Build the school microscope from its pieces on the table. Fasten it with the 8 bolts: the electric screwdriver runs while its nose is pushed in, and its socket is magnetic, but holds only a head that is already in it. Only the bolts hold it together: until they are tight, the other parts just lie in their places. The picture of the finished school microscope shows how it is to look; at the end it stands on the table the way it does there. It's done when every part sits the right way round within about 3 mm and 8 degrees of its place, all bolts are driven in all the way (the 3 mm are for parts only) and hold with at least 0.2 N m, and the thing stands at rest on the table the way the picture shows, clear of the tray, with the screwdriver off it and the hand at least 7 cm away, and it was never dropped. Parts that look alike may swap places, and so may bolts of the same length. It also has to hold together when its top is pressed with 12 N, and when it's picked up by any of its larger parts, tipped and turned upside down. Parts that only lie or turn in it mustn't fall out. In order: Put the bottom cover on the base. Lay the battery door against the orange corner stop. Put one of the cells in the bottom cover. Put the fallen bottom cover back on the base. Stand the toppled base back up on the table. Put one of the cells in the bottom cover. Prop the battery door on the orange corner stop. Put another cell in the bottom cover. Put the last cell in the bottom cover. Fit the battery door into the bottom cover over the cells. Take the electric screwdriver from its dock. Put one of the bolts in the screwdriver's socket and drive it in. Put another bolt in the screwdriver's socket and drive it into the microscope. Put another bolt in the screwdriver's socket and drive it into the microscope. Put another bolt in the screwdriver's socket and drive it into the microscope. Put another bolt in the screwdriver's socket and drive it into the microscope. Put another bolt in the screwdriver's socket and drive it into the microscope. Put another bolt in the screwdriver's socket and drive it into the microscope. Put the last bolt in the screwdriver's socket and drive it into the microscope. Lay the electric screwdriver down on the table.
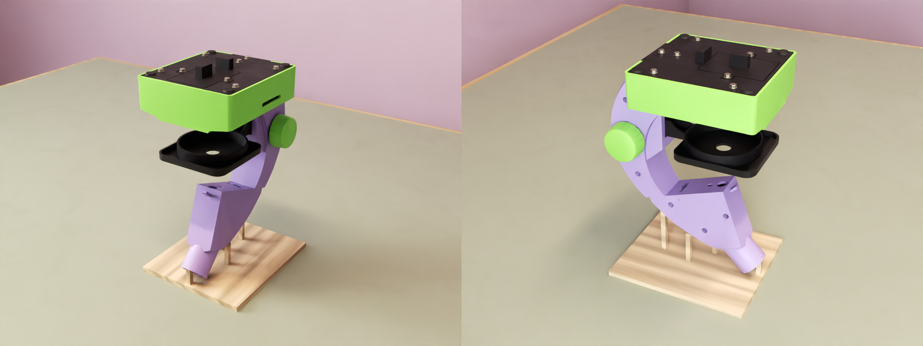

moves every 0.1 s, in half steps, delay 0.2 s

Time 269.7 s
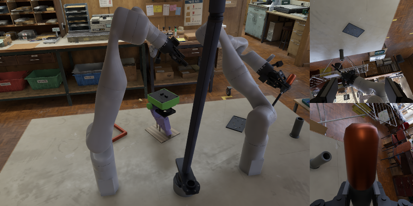C530 R658632504561554443507424435029e561555496 L538598519570570516489489599070e490541429

R443498508480484551500 L506518506493498501500
R443498508482482551500 L502508501498500499500
R443498508486480552500
R443498508486480552500
R441496509489478551500
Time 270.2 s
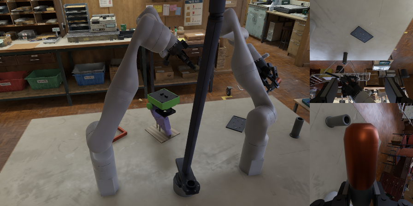C530 R643631506542568440551427455029e573546491 L544604520567573510486500599070e495544434

R442496510491478552500
R442494510493478551500
R444494511495476552500
R442496512498474551500
R442496512501474550500
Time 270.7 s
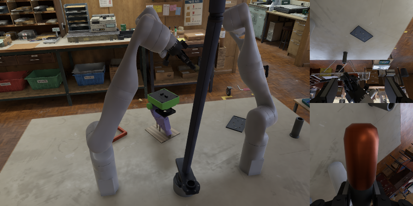C530 R628629508521577440587457476029e583541488 L543604520568573510486500599070e495544434

R442496510502474551500
R443496508505474550500
R442496510508474549500
R442496512510474549500
R444494511512472550500
